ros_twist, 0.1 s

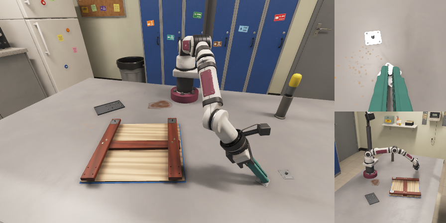R 503 341 18, -2 67 -74, 100 3 0, 6. Camera 867 158 434, -81 -26 -52, -29 96 -2

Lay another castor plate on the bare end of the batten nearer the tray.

twist: {linear: {x: 0.000, y: 0.000, z: 0.030}, angular: {x: 0.00, y: 0.00, z: 0.00}}
gripper: {position: 0.000}
